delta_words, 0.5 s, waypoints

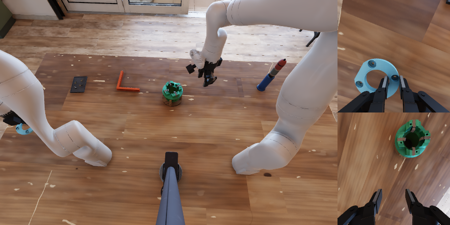R 161 622 492, -1 100 1, -36 -1 93, 50. L -642 716 316, -1 100 1, 95 0 30, 23. Camera 806, 0 89 45, 100 0 0

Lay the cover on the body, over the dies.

R right 138 up 40 away 28 cw 3 L right 118 up 42 away 63 tipaway 1 cw 35 close 13
